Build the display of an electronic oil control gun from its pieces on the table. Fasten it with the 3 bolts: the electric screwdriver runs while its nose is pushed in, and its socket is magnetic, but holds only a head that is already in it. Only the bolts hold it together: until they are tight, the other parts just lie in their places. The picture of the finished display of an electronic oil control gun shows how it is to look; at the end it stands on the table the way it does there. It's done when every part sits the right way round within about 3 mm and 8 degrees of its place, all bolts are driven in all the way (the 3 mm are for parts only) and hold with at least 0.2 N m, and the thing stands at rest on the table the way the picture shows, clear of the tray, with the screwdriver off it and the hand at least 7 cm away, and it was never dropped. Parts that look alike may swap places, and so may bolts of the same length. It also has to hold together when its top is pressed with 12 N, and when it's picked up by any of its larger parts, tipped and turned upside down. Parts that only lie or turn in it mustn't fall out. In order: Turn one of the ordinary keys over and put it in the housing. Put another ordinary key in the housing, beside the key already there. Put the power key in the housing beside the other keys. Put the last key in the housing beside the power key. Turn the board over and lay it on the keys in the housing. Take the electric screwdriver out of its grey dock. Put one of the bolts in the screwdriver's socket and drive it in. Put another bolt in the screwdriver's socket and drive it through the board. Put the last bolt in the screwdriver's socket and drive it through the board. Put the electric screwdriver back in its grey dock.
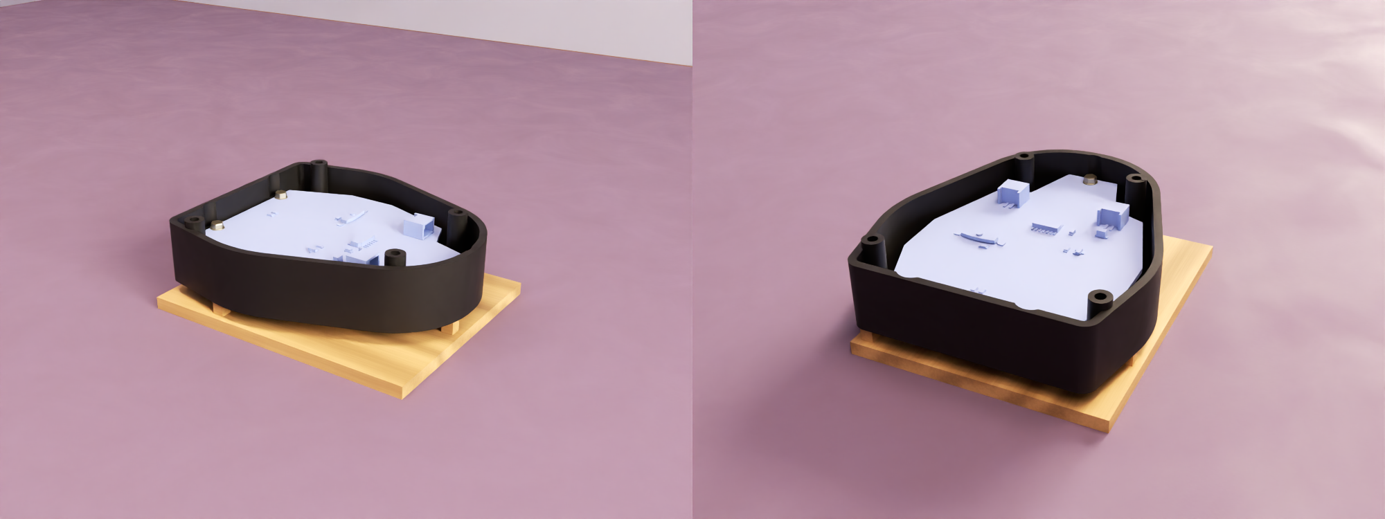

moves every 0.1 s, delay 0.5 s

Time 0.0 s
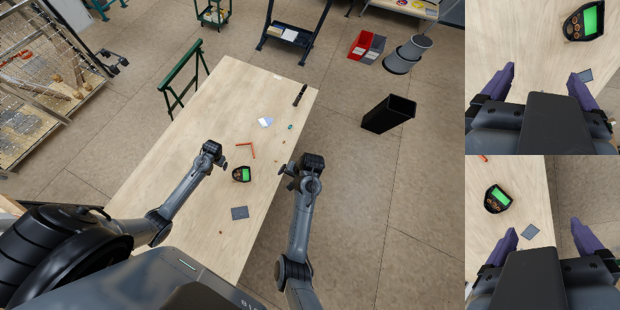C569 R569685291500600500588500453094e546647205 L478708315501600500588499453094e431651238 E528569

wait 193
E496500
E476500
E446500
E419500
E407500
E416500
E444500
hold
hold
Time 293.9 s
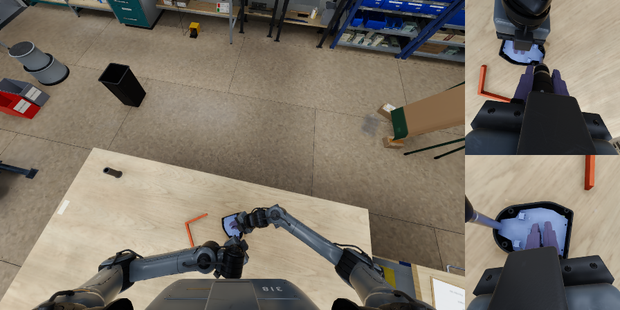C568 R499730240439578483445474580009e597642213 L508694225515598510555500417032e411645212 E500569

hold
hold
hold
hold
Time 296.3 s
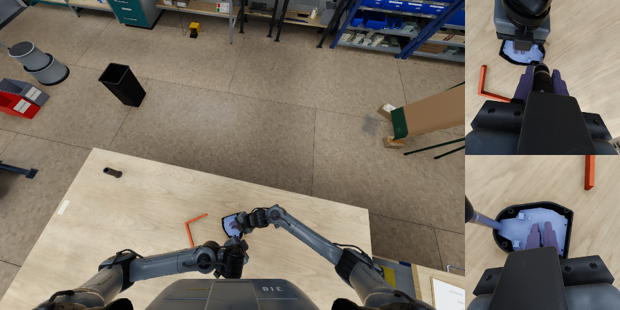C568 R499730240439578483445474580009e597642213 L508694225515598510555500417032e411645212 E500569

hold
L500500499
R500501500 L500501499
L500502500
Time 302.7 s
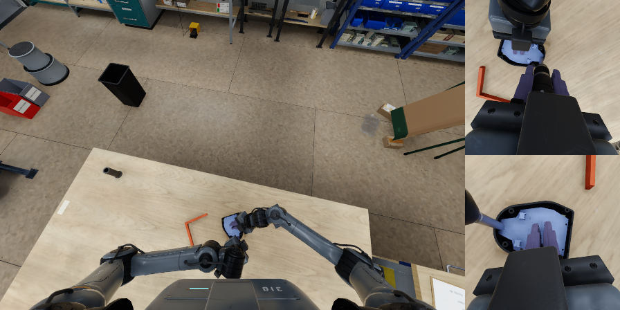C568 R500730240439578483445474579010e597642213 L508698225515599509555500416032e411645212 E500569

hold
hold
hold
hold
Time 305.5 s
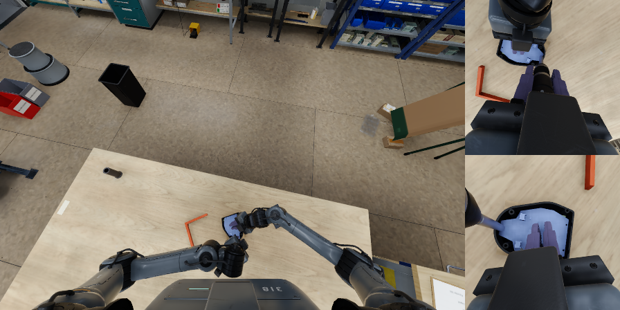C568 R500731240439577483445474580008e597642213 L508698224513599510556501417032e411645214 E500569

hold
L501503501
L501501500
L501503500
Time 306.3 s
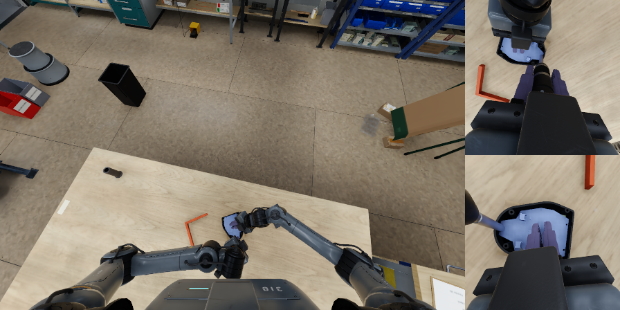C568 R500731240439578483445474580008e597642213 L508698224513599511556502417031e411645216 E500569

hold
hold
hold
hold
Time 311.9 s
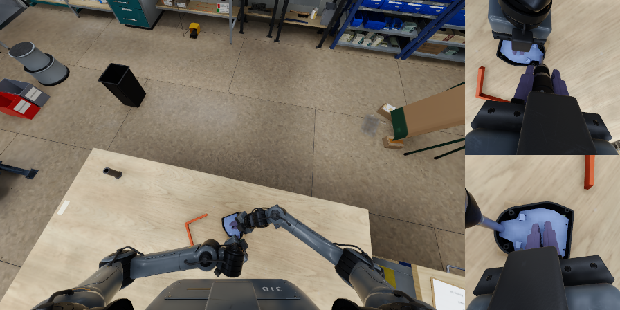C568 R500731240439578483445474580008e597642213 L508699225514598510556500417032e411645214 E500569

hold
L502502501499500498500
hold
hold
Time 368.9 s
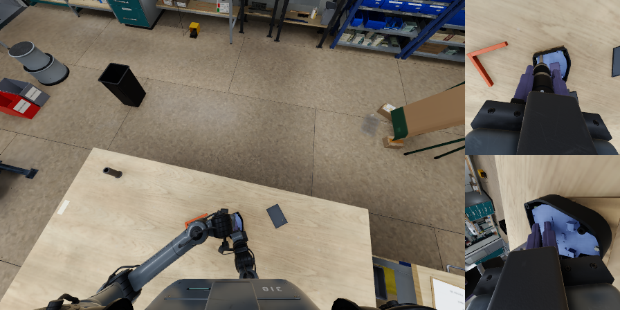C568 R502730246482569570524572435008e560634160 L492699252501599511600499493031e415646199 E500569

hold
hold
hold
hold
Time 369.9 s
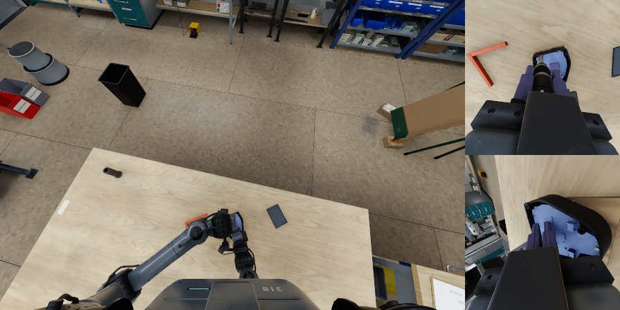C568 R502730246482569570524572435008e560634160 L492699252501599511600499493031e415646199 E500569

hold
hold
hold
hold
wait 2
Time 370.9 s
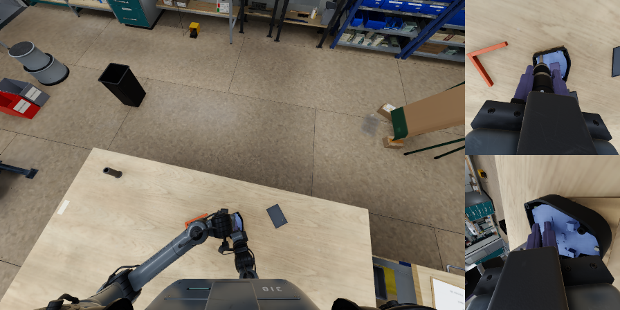C568 R502730246482569570524572435008e560634160 L492699252501599512600499493031e415646200 E500569

hold
hold
hold
hold
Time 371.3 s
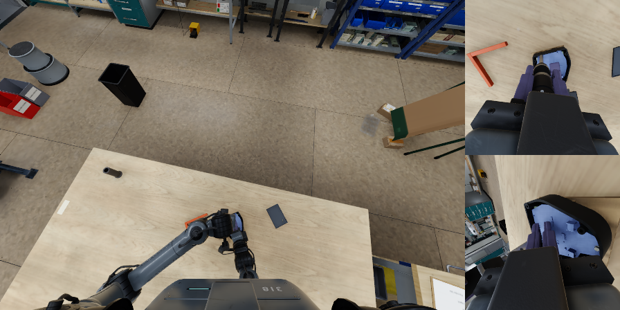C568 R502730246482569570524572435008e560634160 L492699252501599511600499493031e415646199 E500569

hold
hold
hold
hold
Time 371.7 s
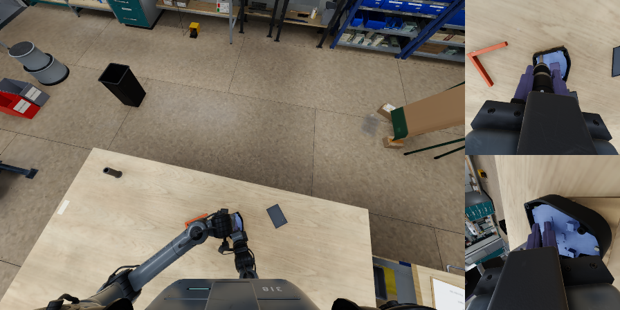C568 R502730246482569570524572435008e560634160 L492699252501599511600499493031e415646199 E500569

hold
hold
hold
hold
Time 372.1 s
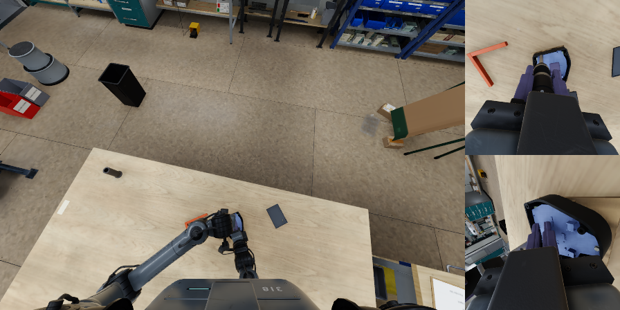C568 R502730246482569570524572435008e560634160 L492699252501599511600499493031e415646199 E500569

hold
hold
hold
hold
hold
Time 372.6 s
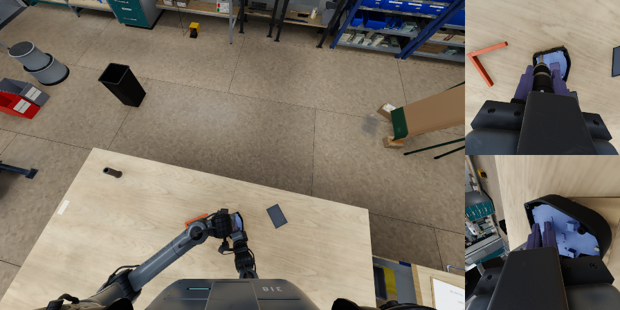C568 R502730246482569570524572435008e560634160 L492699252501599511600499493031e415646199 E500569

hold
hold
hold
hold
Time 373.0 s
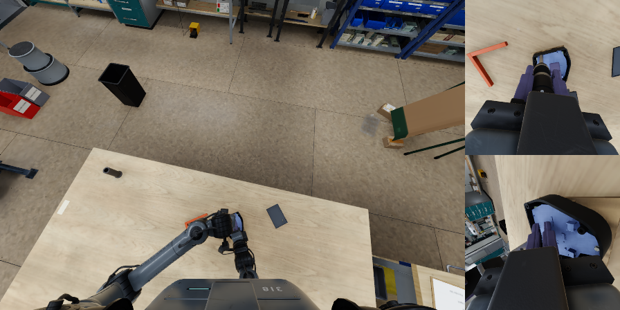C568 R502730246482569570524572435008e560634160 L492699252501599512600499493031e415646200 E500569

hold
hold
hold
hold
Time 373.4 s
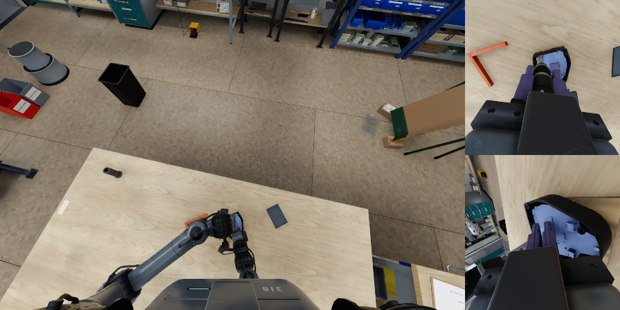C568 R502730246482569570524572435008e560634160 L492699252501599511600499493031e415646199 E500569

hold
hold
hold
hold
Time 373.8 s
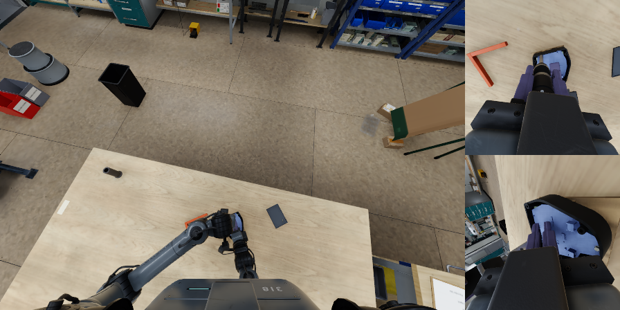C568 R502730246482569570524572435008e560634160 L492699252501599511600499493031e415646199 E500569

hold
L499502500
L499501500
L499499500
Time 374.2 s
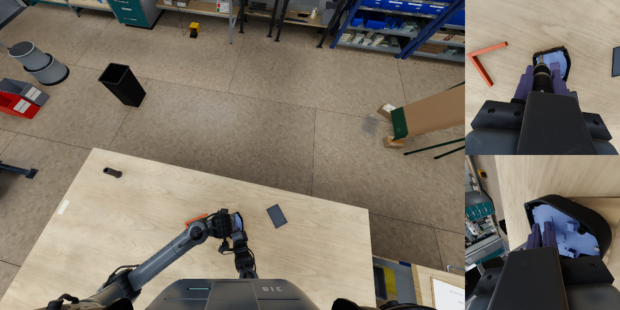C568 R502730246482569570524572435008e560634160 L492699252501599511600499493031e415646200 E500569

L499497500
L499496500
L499495500
L500493500
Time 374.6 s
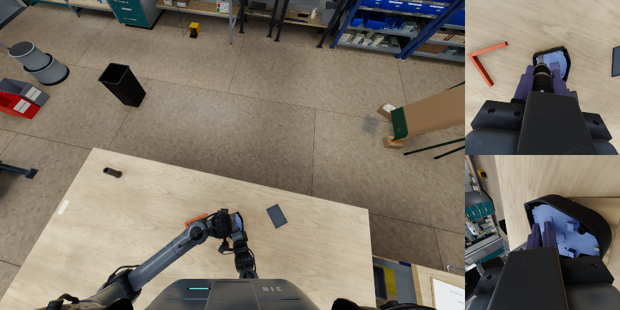C568 R502730246482569570524572435008e560634160 L492699252502599511600499493031e415646199 E500569

L500495500
L500497500
hold
hold
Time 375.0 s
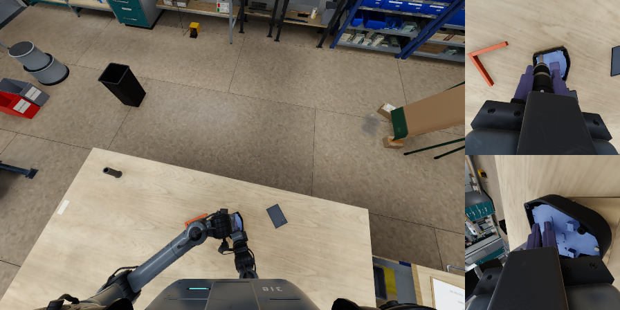C568 R502730246482569570524572435008e560634160 L492698251502599512600499493031e415645199 E500569

hold
hold
hold
hold
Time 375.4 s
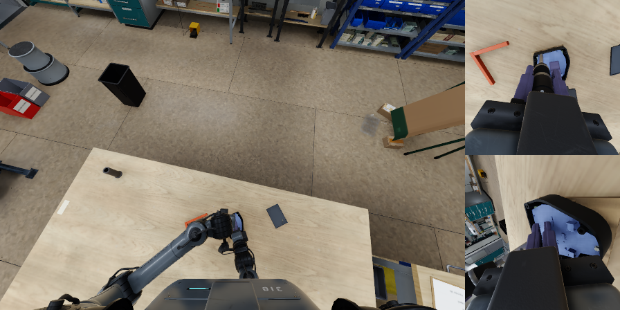C568 R502730246482569570524572435008e560634160 L492696251501599512600499493031e416646198 E500569

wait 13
R500503500 L500498500
R500500500 L500496500
R500495500 L500493500
R500485500 L500488500
R500478500 L500484500
R500476501 L500482500
R500478501 L500484500
R500484501 L500489500
R500491500 L500494500
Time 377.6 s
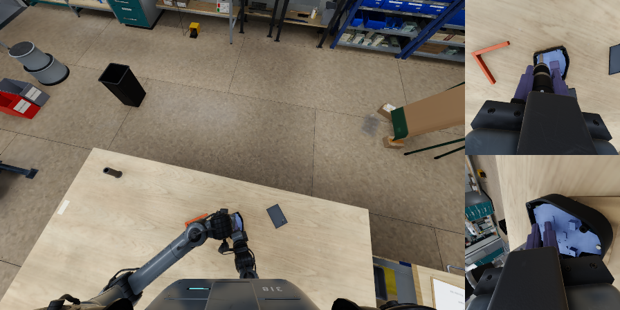C568 R502728246482570569524572434009e560634159 L492694251501599512600499493031e416646197 E500569

L500497500
hold
hold
R500500500
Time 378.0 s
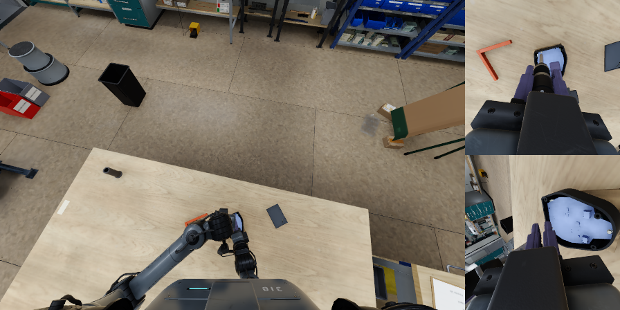C568 R502719246482570569524571434009e562630155 L492687251502599512600499493031e419646195 E500569

hold
hold
L500499500
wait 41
R504501502499499499500
R510502505498497497505
R519505510495494493500
R528507514492491490500
R536508515490488488500e528509515
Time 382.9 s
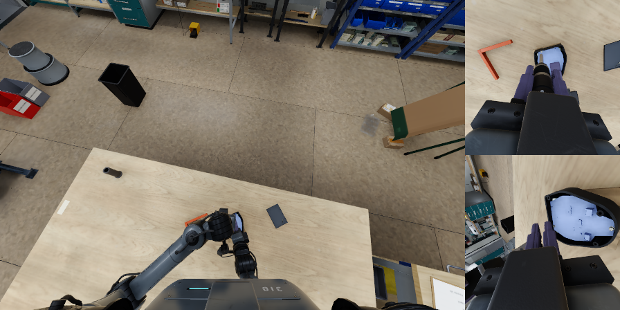C568 R502717246482570569524572434009e563629154 L492686251501599512600499493031e419646194 E500569

R543510513489485486497
R546510511488484486500
R546509508487484487500
R547510505487483488500
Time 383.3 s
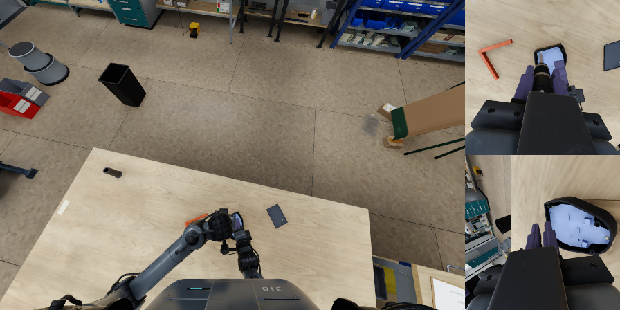C568 R507718248483574565531567433009e566630155 L492686251501599512600499493031e419646194 E500569

R548511502487482488500
R548511497487482490500
R547510493486483491500
R548509490486483492500
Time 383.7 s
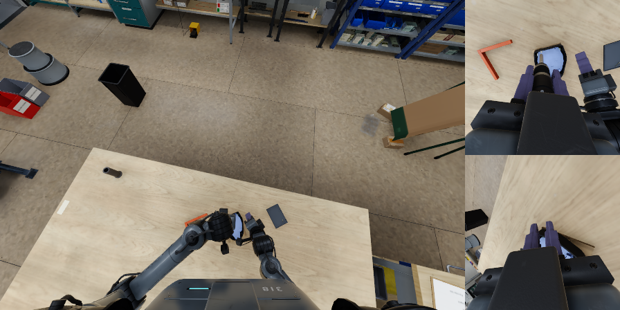C568 R525722254486586549557547433012e579634162 L492686251502599512600499493031e419646194 E500569

R547509489487483494500
R540508487488485495500e505502509
R532507488490488496500
R522505492493492498500
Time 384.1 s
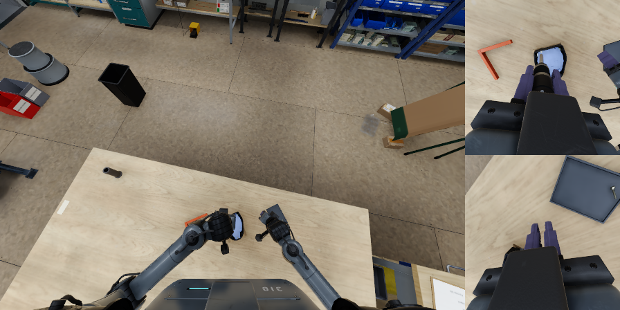C568 R546727254492596528580523445011e593633169 L492686251501599512600499493031e419646194 E500569

R512504495495495499500
R504502497
hold
hold
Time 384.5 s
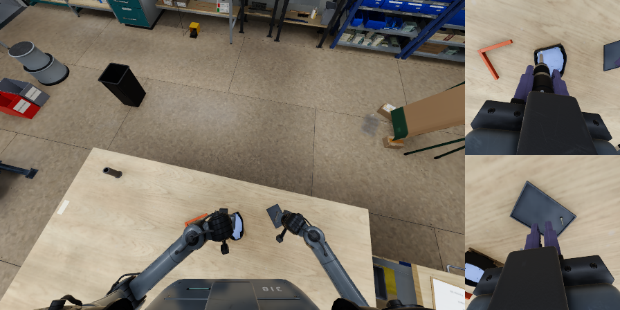C568 R566731249498600507593504465011e597633173 L492686251501599512600499493031e419646194 E500569

hold
hold
hold
hold
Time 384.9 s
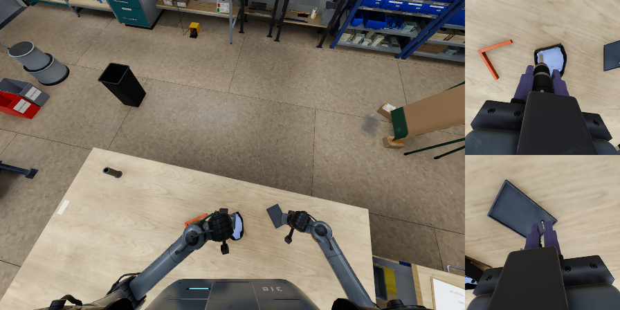C568 R573732247500600500596500473011e598634175 L492686251501599512600499493031e419646194 E500569

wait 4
R500502499
R499504498
R498507496
R498509495
R499508495
R499506497
R499503498
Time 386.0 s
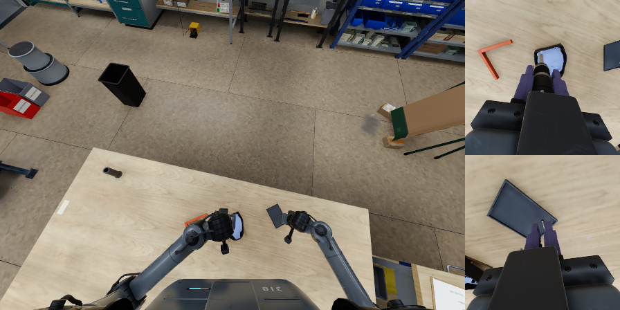C568 R573732247500600500596500473011e598634175 L492686251501599512600499493031e419646194 E500569

hold
hold
hold
hold
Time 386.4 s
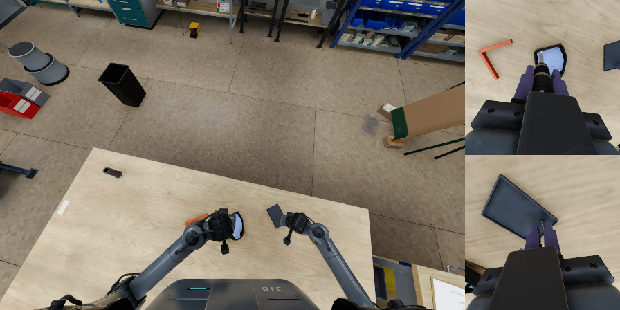C568 R572736244500600500596500473011e599633175 L492686251501599512600499493031e419646194 E500569

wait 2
R500501500
R500503500
R500504500
R500504500
R500504501
R500504501
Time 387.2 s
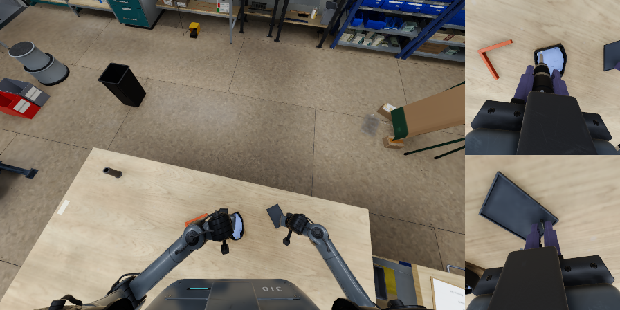C568 R572737244500600500596500473011e599633175 L492686251501599512600499493031e419646194 E500569

R500505500
R500505500
R500500500
hold
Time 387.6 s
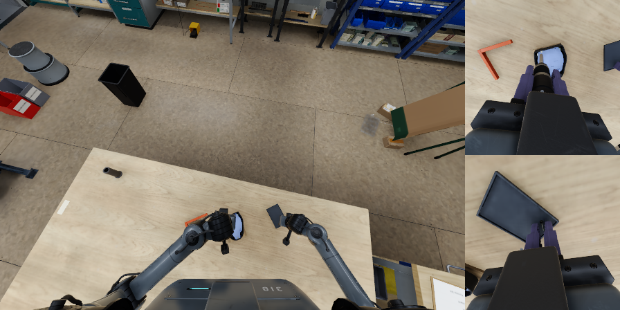C568 R572738244500600500596500473011e599634176 L492686251501599512600499493031e419646194 E500569

hold
hold
hold
hold
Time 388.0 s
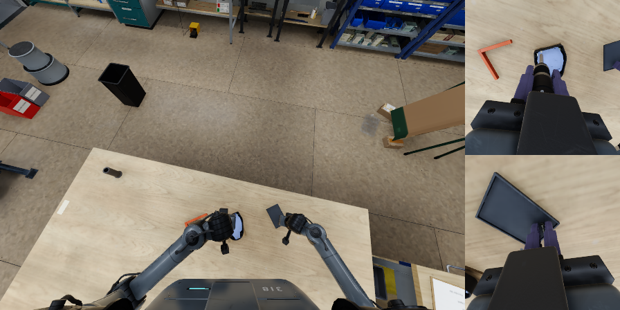C568 R572739244500600500596500473011e599634176 L492686251501599512600499493031e419646194 E500569

hold
R500500500500500500496
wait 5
R500500500500500500497
hold
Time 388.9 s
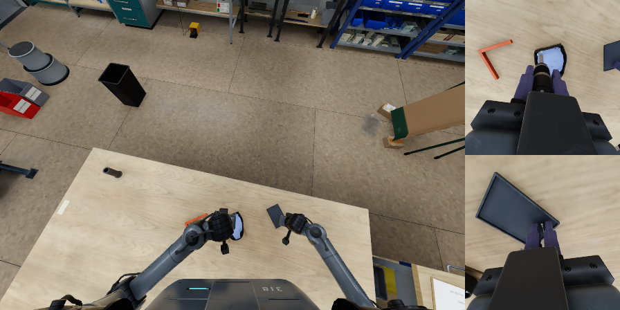C568 R572739244500600500596500473011e599634176 L492686251501599512600499493031e419646194 E500569

hold
R499500501
R497500503
R495500506
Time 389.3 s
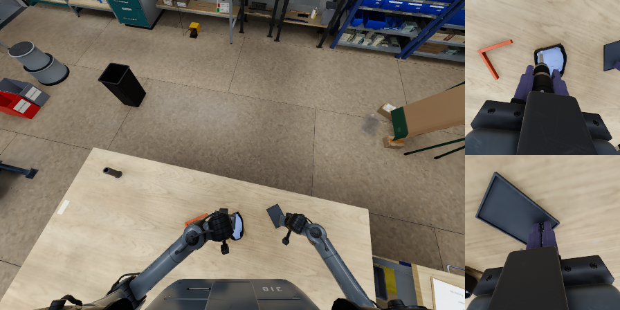C568 R572739244500600500596500473007e599634176 L492686251501599512600499493031e419646194 E500569

R493500508
R493499509
R494499508
R496500506
R497500503500500500505
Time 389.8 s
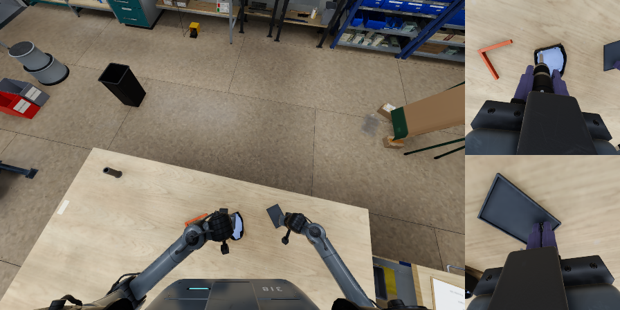C568 R571739245500600500596500473006e598634177 L492686251501599512600499493031e419646194 E500569

hold
hold
hold
hold
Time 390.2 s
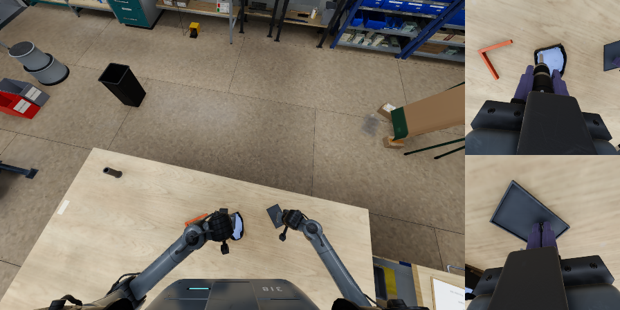C568 R568739248500600500596500473006e596636179 L492686251501599512600499493031e419646194 E500569

hold
R500499500
R500497500
R501494502
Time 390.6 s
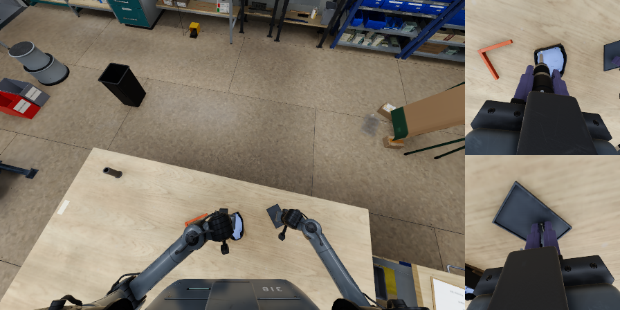C568 R568739249500600500596500473011e596637179 L492686251501599512600499493031e419646194 E500569

R501491504
R502490506
R502491506
R502494504
hold
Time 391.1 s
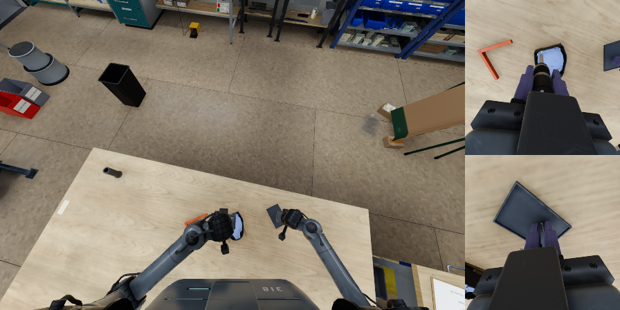C568 R568738249500600500596500473011e596637179 L492686251501599512600499493031e419646194 E500569

hold
hold
hold
hold
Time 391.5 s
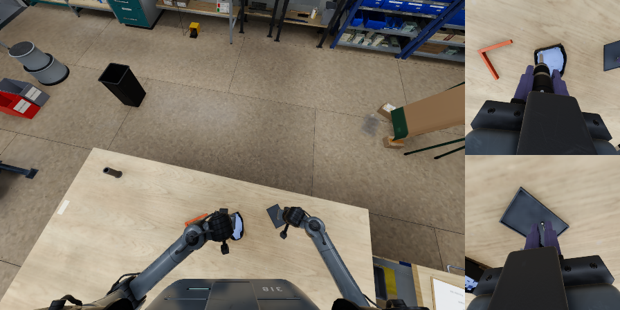C568 R569734251500600500596500473011e594637179 L492686251501599512600499493031e419646194 E500569

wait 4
R499501499
R499503497
R498505494
R497508491500499500500
R497509490
R499507492
R500503496
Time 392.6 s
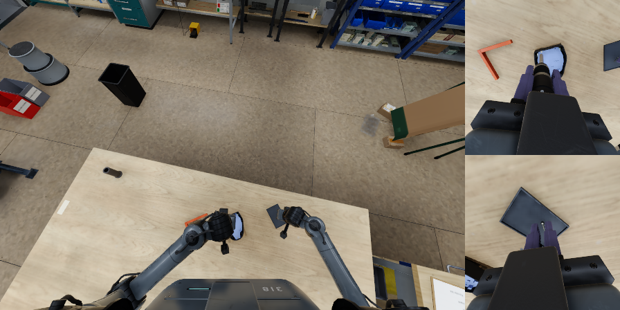C568 R568734251500600500596500473011e594637179 L492686251501599512600499493031e419646194 E500569

R499501499
R499500500500499500500
hold
hold
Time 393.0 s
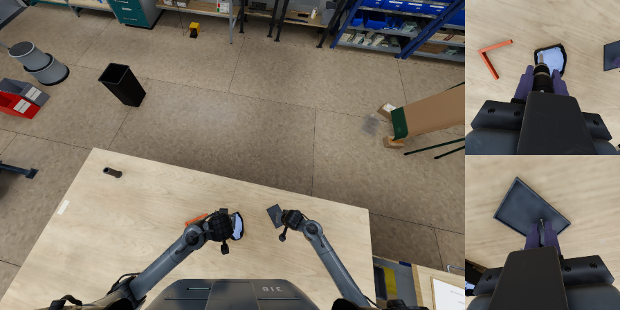C568 R567737247500600500596500474011e596636178 L492686251501599512600499493031e419646194 E500569

hold
hold
R500501500
R500502500
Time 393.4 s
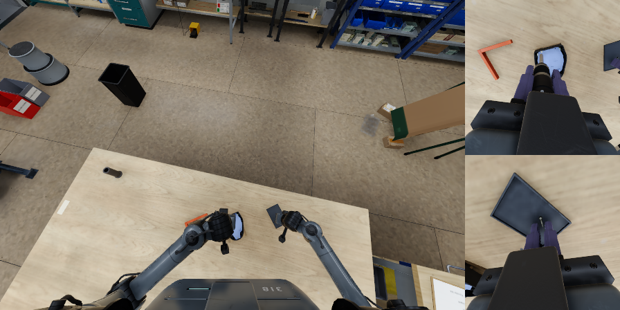C568 R567738247500600500597500474011e596636178 L492686251501599512600499493031e419646194 E500569

R500503500
R500504501
R500504500
R500504500
R500504500
R500503500
